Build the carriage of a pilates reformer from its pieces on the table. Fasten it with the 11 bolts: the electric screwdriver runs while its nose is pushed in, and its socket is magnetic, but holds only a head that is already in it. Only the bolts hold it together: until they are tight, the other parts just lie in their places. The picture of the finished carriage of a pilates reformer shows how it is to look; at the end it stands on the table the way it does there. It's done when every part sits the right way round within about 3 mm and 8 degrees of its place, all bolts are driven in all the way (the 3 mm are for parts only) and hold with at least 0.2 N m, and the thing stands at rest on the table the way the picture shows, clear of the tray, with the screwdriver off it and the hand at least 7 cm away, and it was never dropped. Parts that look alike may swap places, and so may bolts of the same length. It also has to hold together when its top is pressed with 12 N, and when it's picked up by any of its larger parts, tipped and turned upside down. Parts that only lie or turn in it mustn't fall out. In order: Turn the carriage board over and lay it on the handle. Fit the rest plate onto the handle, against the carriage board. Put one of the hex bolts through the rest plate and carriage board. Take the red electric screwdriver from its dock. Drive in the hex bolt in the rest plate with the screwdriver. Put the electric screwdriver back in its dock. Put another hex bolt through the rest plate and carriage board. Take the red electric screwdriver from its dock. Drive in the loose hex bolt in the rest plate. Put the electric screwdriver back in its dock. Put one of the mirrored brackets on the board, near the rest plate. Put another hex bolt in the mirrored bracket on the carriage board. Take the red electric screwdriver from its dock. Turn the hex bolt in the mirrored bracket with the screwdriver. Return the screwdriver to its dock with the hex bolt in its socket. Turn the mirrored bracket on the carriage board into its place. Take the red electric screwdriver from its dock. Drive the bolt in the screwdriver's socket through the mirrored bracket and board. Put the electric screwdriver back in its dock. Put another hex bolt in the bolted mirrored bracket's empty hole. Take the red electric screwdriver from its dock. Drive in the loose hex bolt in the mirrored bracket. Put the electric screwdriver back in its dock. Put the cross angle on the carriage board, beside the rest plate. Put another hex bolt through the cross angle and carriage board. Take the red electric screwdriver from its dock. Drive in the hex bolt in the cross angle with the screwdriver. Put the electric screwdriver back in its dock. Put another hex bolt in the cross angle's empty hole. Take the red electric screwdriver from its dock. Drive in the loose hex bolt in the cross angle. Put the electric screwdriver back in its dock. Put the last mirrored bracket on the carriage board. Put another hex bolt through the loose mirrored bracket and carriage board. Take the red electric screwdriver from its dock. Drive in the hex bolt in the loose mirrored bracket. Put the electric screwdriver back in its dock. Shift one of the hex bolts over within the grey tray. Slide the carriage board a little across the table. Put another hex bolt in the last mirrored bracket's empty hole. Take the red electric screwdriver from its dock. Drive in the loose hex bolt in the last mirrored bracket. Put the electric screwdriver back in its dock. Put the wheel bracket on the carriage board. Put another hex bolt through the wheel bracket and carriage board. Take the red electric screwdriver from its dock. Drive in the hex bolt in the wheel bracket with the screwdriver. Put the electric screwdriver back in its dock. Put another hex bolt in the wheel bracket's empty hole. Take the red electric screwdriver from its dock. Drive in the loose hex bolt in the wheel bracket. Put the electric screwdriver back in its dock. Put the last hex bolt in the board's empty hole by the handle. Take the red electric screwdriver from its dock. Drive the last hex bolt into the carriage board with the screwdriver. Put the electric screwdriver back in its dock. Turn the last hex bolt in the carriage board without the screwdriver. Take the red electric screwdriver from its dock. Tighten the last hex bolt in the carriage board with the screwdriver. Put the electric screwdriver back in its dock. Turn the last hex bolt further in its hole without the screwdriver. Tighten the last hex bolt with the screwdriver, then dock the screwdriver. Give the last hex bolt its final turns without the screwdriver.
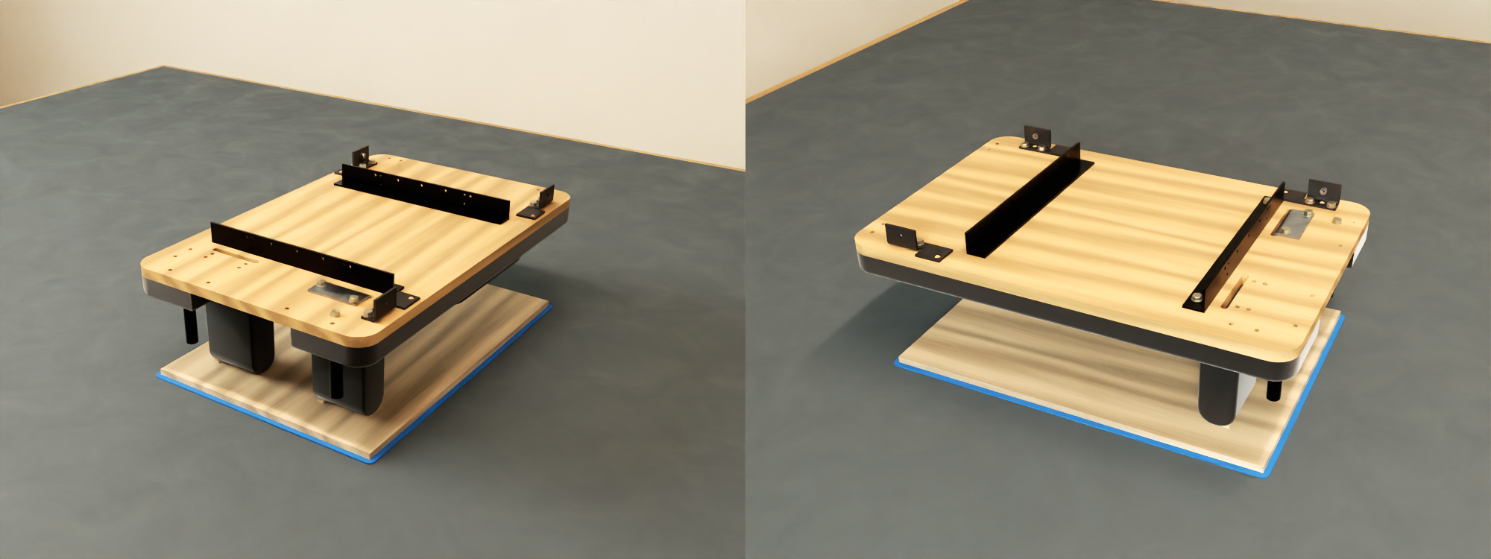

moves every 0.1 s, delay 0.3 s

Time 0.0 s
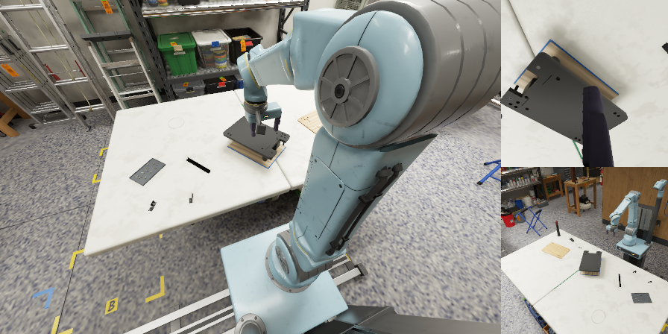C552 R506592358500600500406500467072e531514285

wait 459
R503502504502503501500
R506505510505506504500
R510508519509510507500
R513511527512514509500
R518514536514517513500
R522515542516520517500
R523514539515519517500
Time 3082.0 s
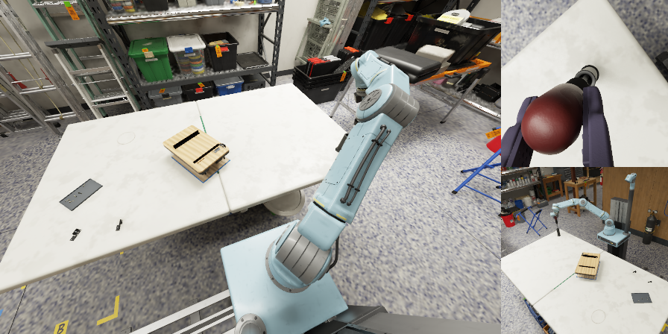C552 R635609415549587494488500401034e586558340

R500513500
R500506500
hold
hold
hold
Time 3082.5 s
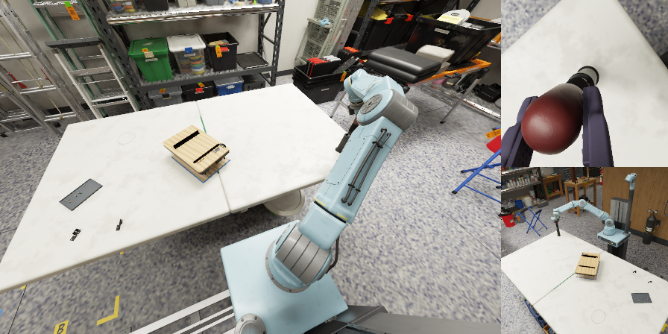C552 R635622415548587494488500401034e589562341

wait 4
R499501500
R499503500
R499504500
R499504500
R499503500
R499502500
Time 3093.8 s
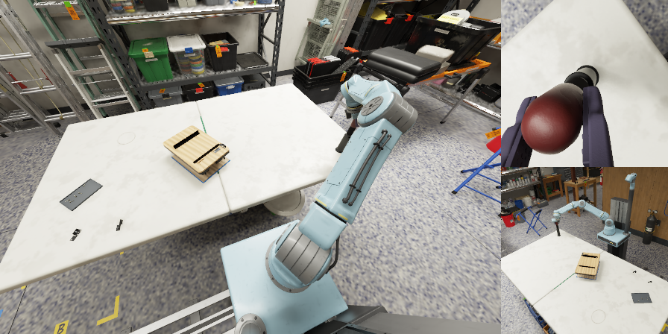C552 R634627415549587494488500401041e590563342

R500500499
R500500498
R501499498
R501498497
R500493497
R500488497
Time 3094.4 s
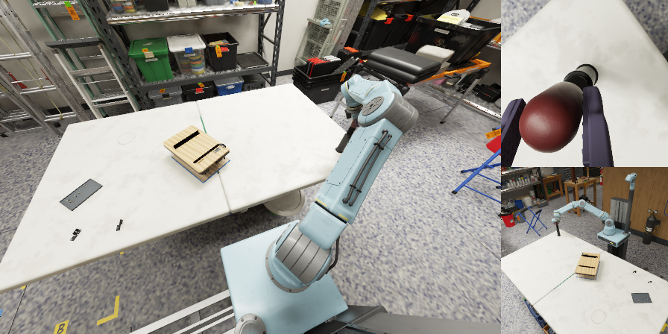C552 R634627415548587494488500401046e590563341

R500482499
R500478499
R500474500
R501473501
R500477501
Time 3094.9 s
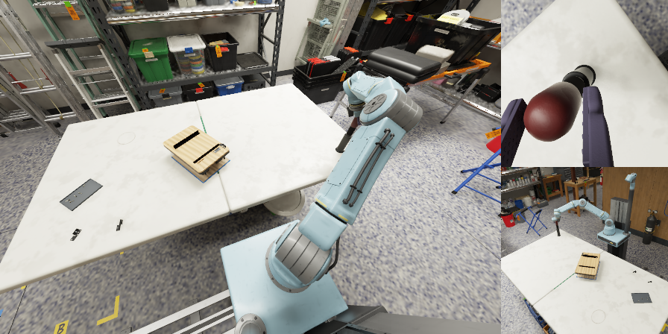C552 R634622414548587494488500401046e589560340

R498481501500500500466
R490486497501501500500
R479492493502503501500e495485489
R468499488503505501500
R459506485503507502500
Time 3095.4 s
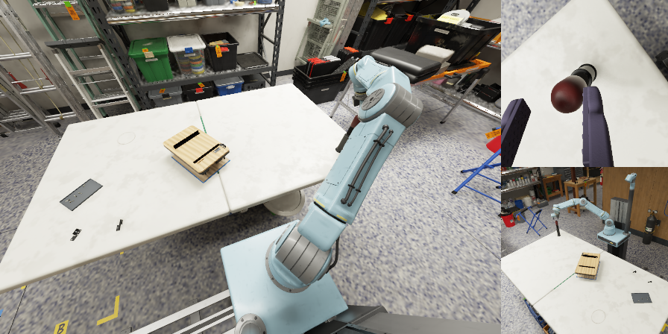C552 R634609414548587494488500401041e586557339

R453509483504507502500
R452509482504507502500e490479484
R451510481504508503500
R451511482504508503500
R450511483503508503500
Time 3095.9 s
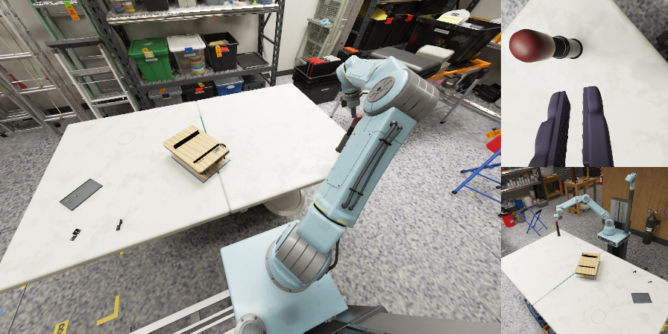C552 R616609407546589495479506402012e581545331

R449511484503508503500e487489494
R449511484503508503500
R450510483503507502500
R449510482504507502500e486492496
R449509483504508503500
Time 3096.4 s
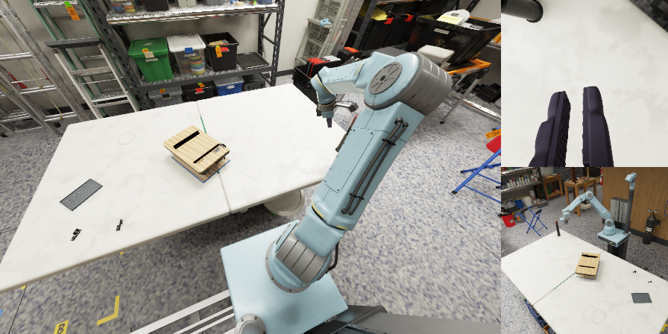C552 R588615398541591495464511407012e574537326

R451510482503508503500
R450511480502508503500
R451510479503508503500e486496501
R453509481503508502500
R451509482503508502500
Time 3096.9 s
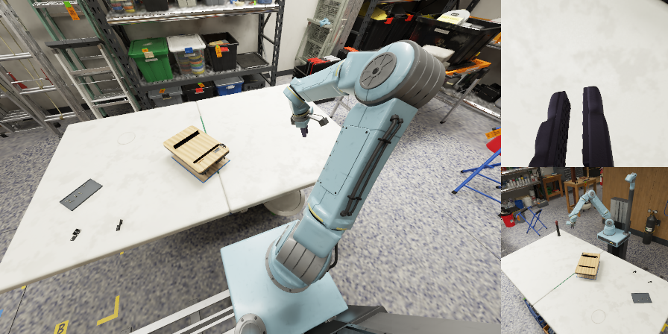C552 R560621388536593496450516415012e565532324

R448510483503508503500
R450509483502508503500e484502509
R451509482502508503500
R451509482503508503500
R447510481503508503500e478505513
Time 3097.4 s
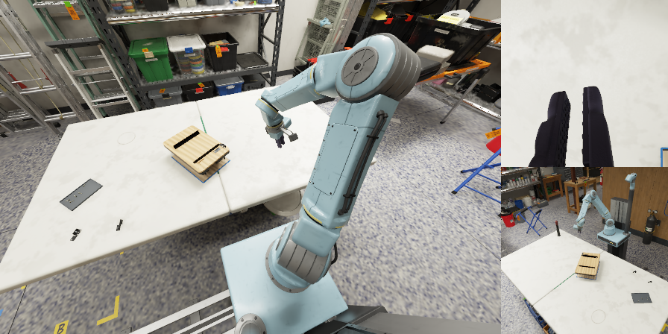C552 R533626378531595496437518424012e555531326

R446511481502508502500
R448511482502508502500
R449510482502508503500e474509514
R453510483502508503500
R453511484502508503500
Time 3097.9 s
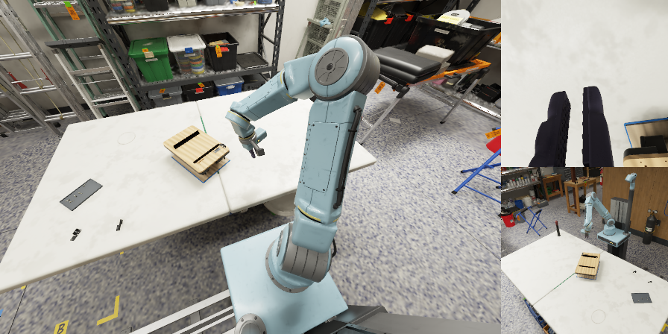C552 R504632368526596496426518436012e544533332

R450512484502508503500e469513514
R450511483502508503500
R450509481502508503500
R449508479502508503500e464513505
R449509480502509503500
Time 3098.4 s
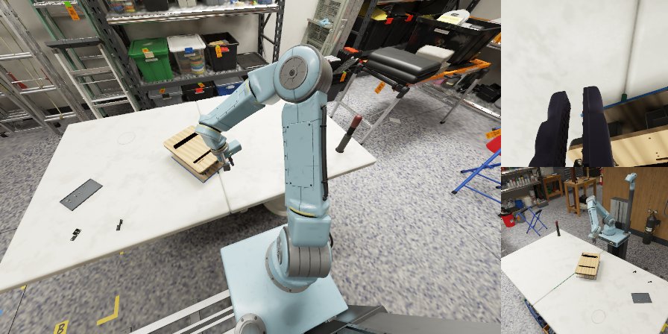C552 R477638359521598497416517449012e528539340

R449511480502509503500
R448511478502508503500e461518502
R450511480501508503500
R450512482501508503500
R450511483501508502500
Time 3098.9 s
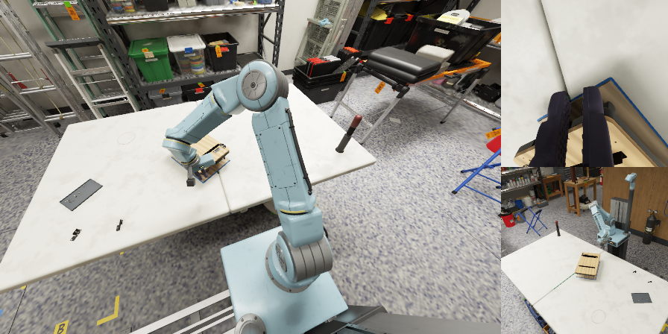C552 R449643348516599498408514464012e507546342

R449510483501508503500e461522493
R448510484502508503500
R449511485502508503500
R449511484501508503500
R449511485501508503500e464528485
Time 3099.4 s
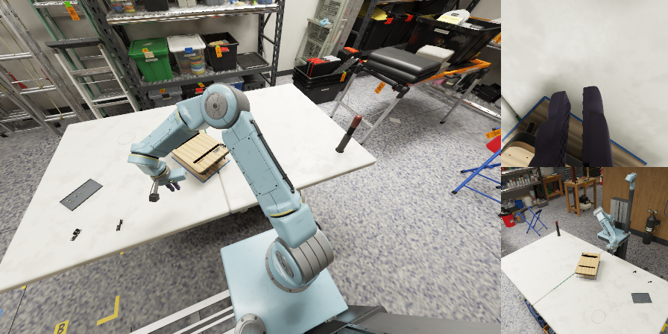C552 R421649338511599497403510479012e485557341

R448511484501508503500
R449511485501509503500
R450511484501509503500
R450511482501508503500
R454510483501507503500
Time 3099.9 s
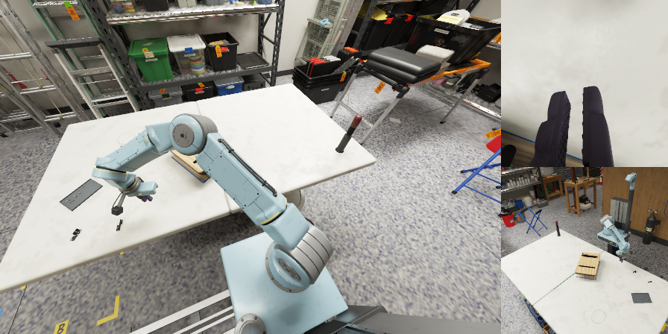C552 R392655329506600498400506495012e464572332

R459509485501507503500
R467507489500506503500
R475505491500504502500
R484503495
hold
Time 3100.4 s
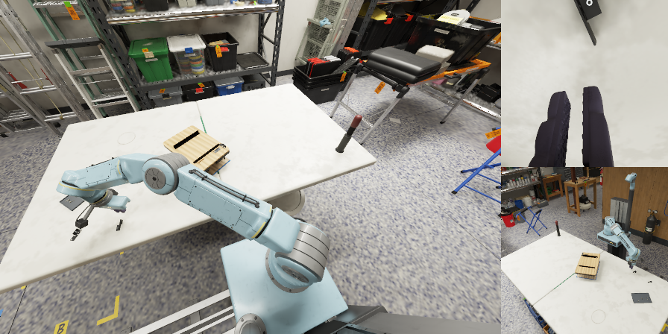C552 R367661320502600499401502510012e445591315

hold
hold
hold
hold
hold
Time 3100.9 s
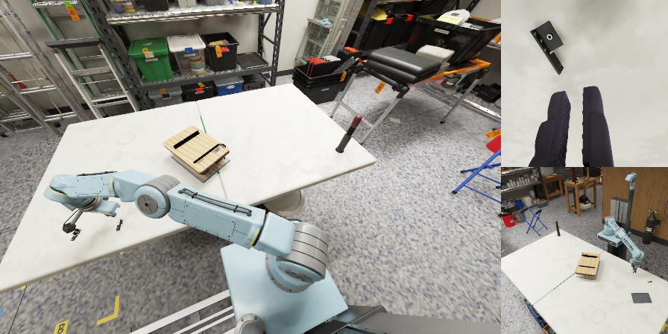C552 R359662318500600499401500514012e439602306

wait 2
B500503500
B499513500
B499528500
B500542500
B500551500
B499554500
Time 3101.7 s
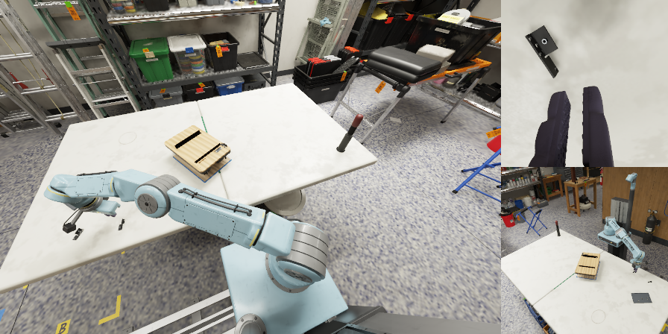C552 R359662318500600499401500514012e440602307

B499551500
B500544500
B500532500
B500516500
R501498501500501501500
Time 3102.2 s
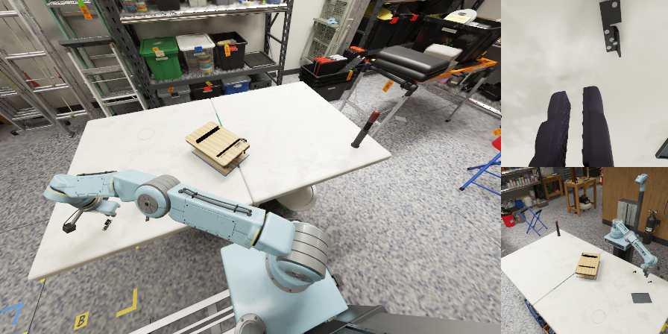C552 R359662318500600499401500514012e442602307

hold
hold
hold
hold
hold
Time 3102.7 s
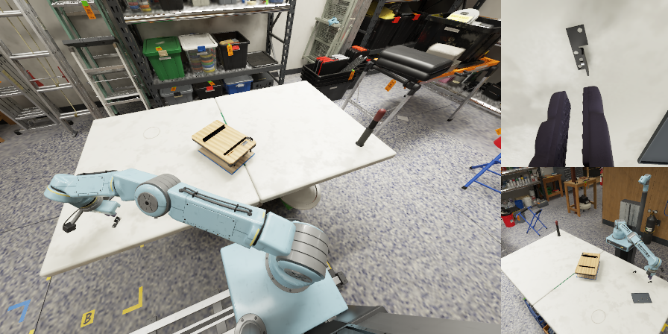C552 R359662318499600499401499515012e439601307

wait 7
R499501500
R497504499
R496508498500499499500
R498511499
R500511500
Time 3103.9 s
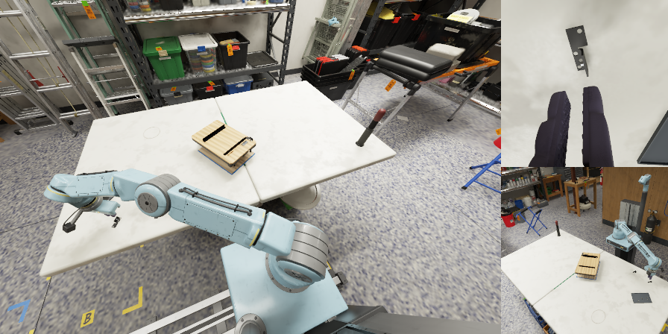C552 R359662318499600499401499514012e439601307

R501508501
R500506500
R500505500
R500503499
hold
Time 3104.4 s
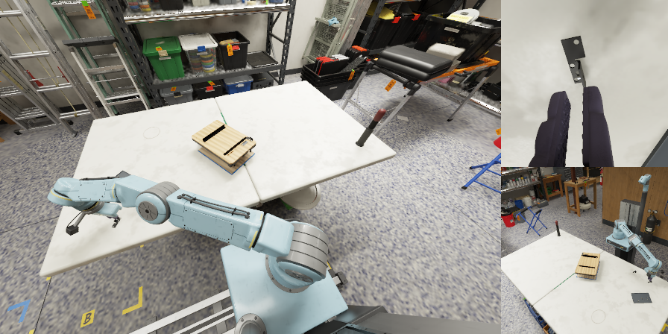C552 R358667318500600499401500514012e438607304

hold
R499500500
hold
R500501500
hold
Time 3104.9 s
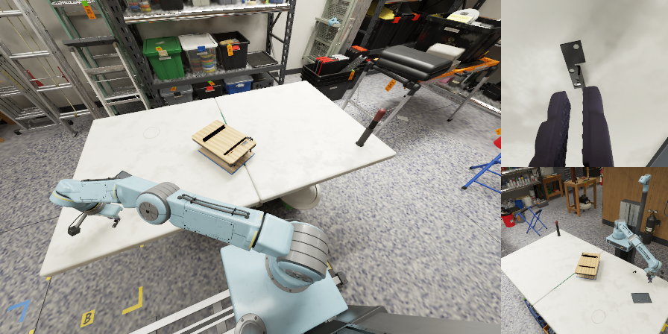C552 R358668317500600499401500514012e438608304

hold
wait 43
R500504500
R499509500
R498510499
R499509499
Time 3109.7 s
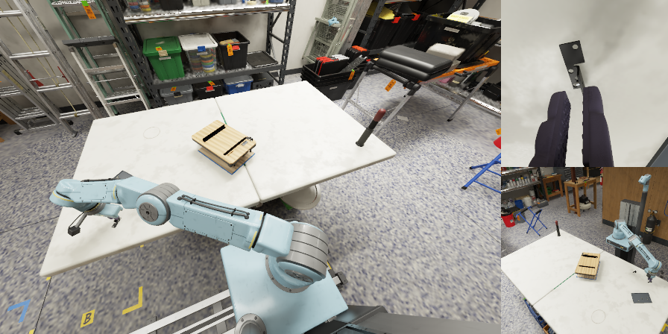C552 R358668317500600499401500514012e438609304

R500507501
R501505501
R501502499
R501500500
hold
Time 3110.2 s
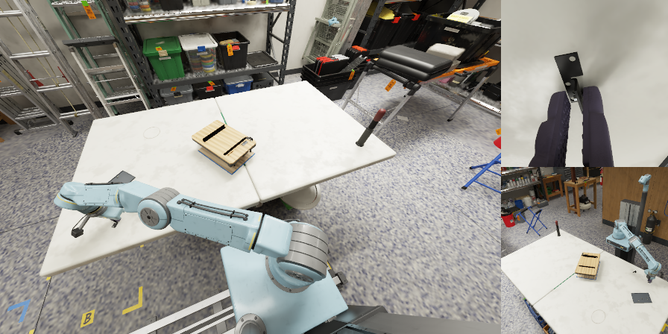C552 R358673317500600499401500514012e437613302

hold
R501500499500500500488
hold
hold
hold
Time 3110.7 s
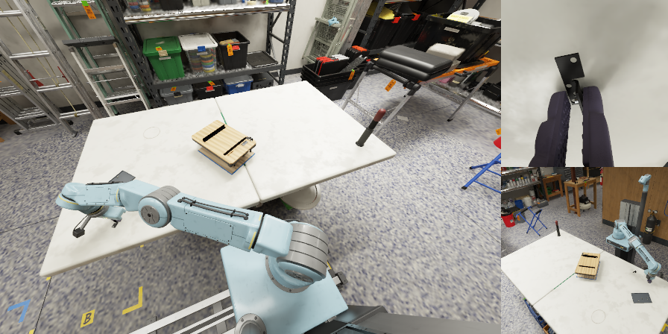C552 R358674317500600499401500514012e437612303

hold
hold
hold
hold
R500499500
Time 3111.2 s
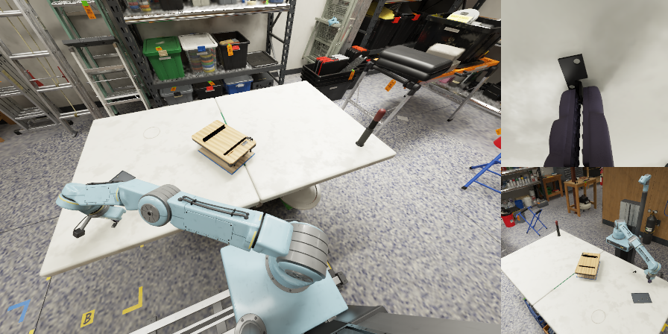C552 R358674317500600499401500514004e438611304

R499494500
R499488500
R500487500
R500489500
R500494500
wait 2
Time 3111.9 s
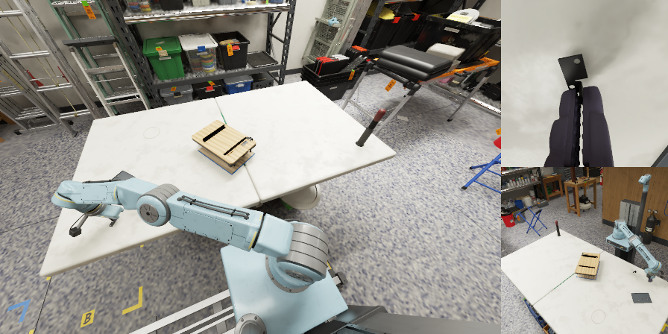C552 R358670317500600499401500514004e438609304

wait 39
R500499500
R501493500
R502486502
R508483511500497500500
R514485521500494500500
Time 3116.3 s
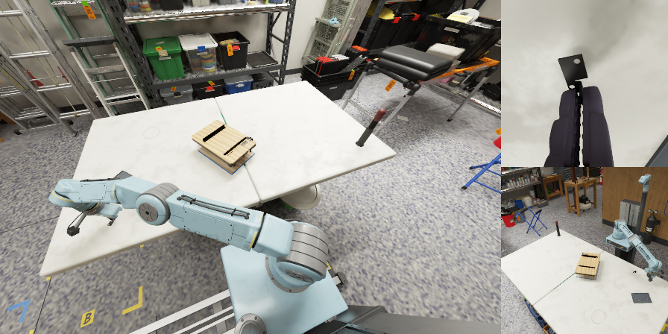C552 R358668317500600499401500514004e438608304

R522486533500492500500
R527488540500489500500
R530490543500488500500e527474541
R531492542500488500500
R530492543500488500500
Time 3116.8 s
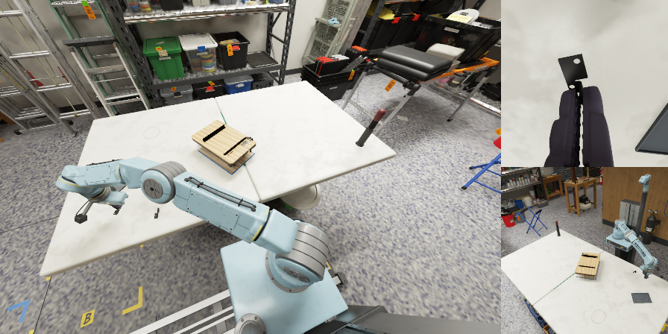C552 R366660328500600500400500504004e443595314

R531492545500487500500
R531491545500487500500
R531491544500488500500
R531491545500488500500
R530490546501488500500
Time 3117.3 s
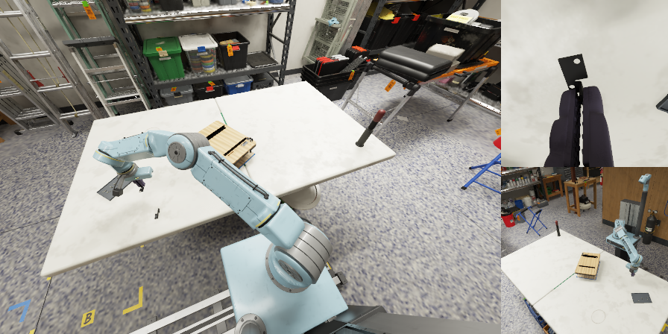C552 R383656352499600500402499480004e458584333

R529489545501488500500e523498520
R530490544501487500500
R531491542500488500500
R530491541500488500500
R531491542501488500500
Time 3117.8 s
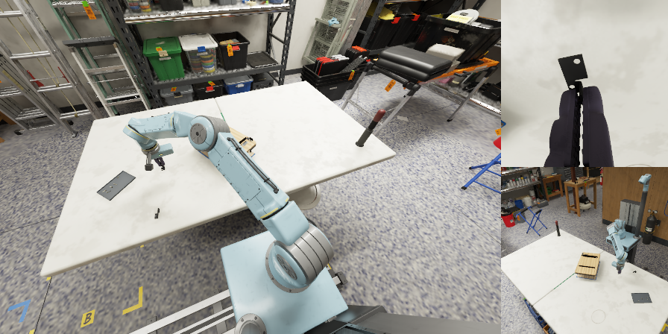C552 R400650377499600500410499457004e472580345

R532491543501487500500
R530490543500487500500
R528492543500488499500
R526492539501489500500
R523493533501490500500
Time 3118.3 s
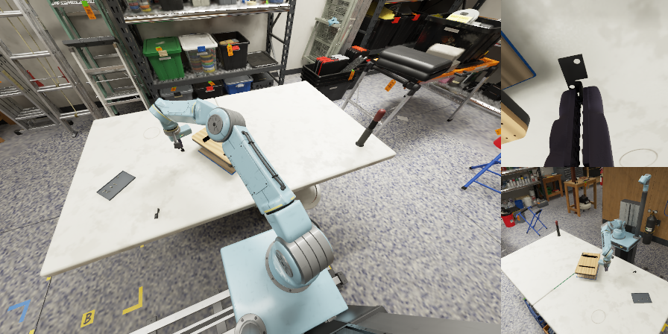C552 R417645400499600501423500437004e483579354

R518501525501493500500
R510511516500496500500
R504512508500498500500
R500510503
R499507500
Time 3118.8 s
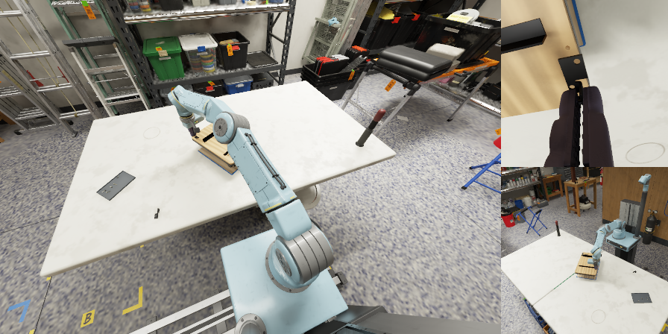C552 R429643417499600502435500424004e487586358

R499505500
hold
hold
hold
hold
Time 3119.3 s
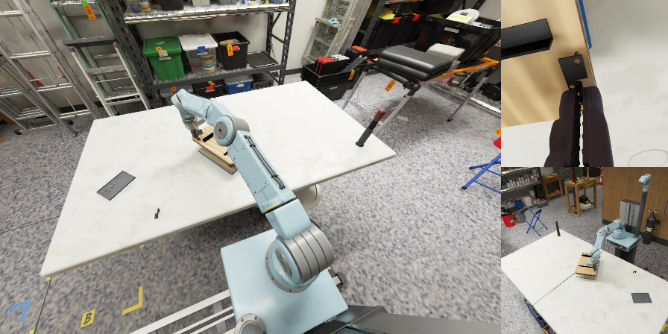C552 R430647419499600502436500423004e486590359

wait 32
R500502500
R500504501
R500505501
R500503501
R500501501
hold
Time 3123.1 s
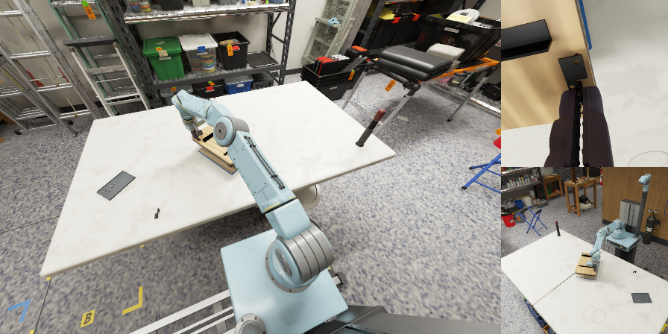C552 R430649419499600501436500423004e486591360

hold
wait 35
R500500499
hold
hold
hold
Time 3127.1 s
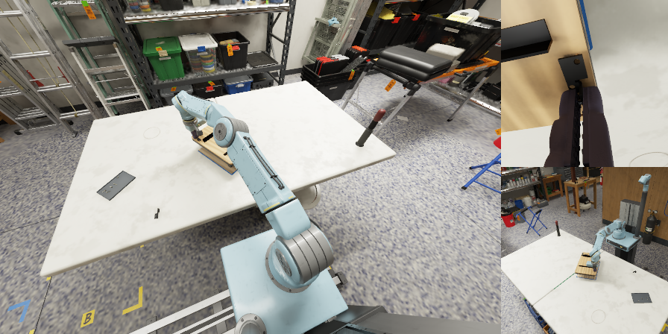C552 R430649419499600502436500423004e486592360

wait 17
R500501500e502504502
R500503500
R501504500
R501503500
hold
hold
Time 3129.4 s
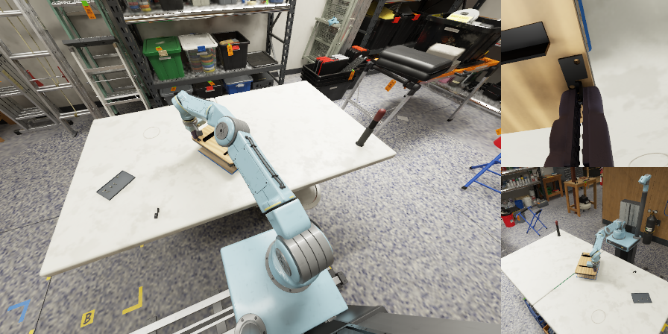C552 R430649419499600501436500423004e487592360

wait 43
R500501500500499500514
R500501500500499500505
R500501500500500500500
hold
hold
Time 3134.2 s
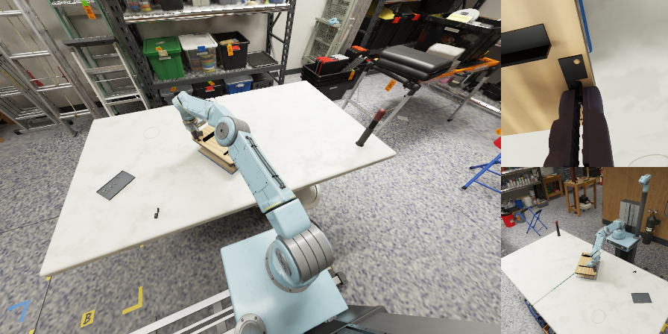C552 R430650419499600501436500423012e487592360

hold
R499500500
R499499499
R499496499
R500490499
R500487499
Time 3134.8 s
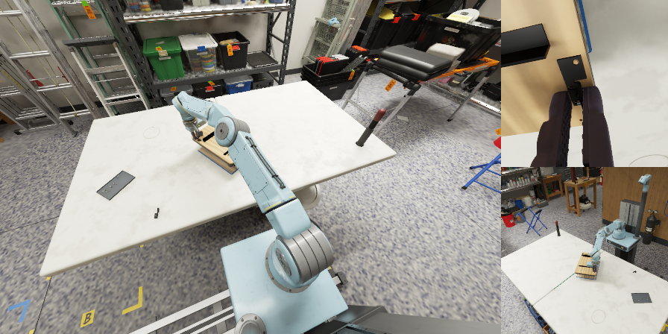C552 R430650419499600501436500423011e487592360

R500486499
R499490500
R499495500
hold
hold
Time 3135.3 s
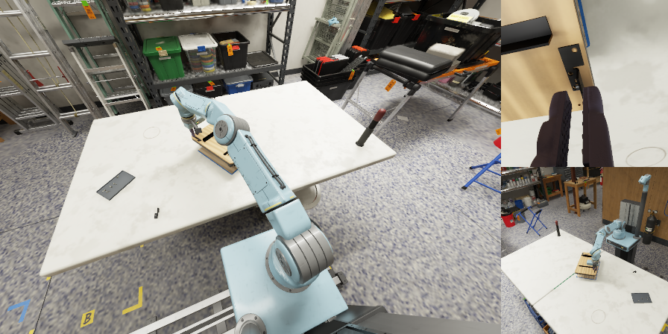C552 R430644419499600501436500423011e487589359

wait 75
R499498499500501500500
R498494498501503500500
R493496494502507501489
R487507489503512501500
R480520485505518502500
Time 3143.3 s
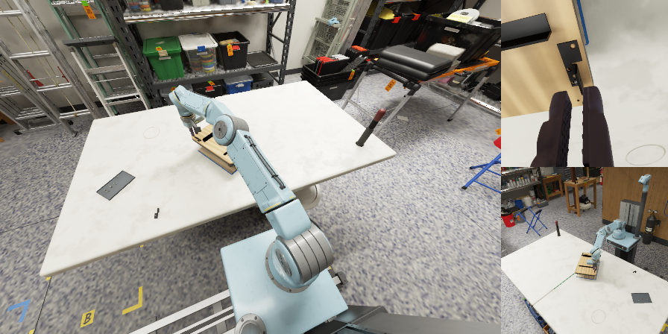C552 R429643418499600502435500424011e486589359

R475528480506523503500e490493491
R473530478506525504500
R474527479506524504500e482497487
R477524482505522504500
R481518487504517504500
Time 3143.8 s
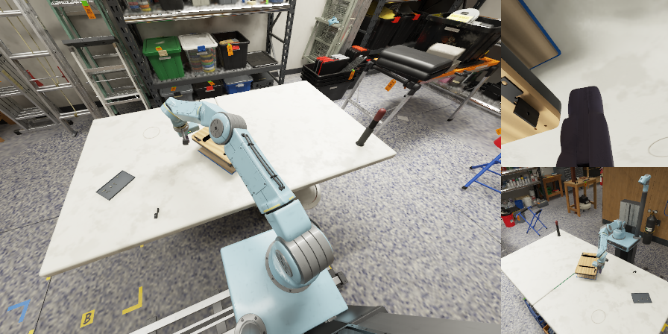C552 R419651410497599510415503448000e484584356

R487513492503512503500
R494506496
hold
R500500500500500500500
hold
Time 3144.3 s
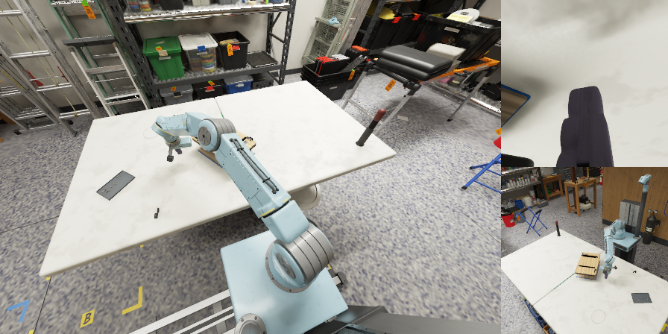C552 R409662403496598519402500478000e476586351

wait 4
B500502500
B500510500
R500500500 B499521500
B499532500
B500542500
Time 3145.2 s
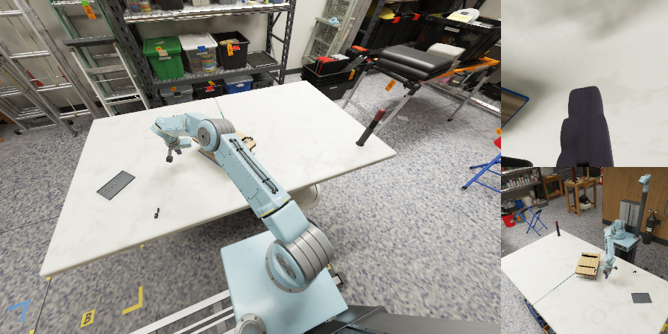C552 R408662403495598519402500478000e475586351

B500549500
B499556501
B499561501
B500562500
B499563500
